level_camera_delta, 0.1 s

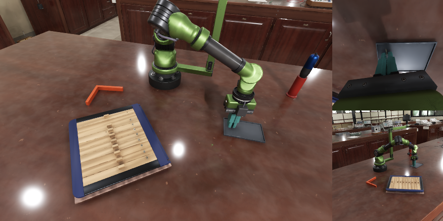R 269 491 492, -1 100 0, 100 1 -7, 6. Camera 508, 2 66 75, 100 -2 0

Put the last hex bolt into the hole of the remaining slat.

R500501500500500500514
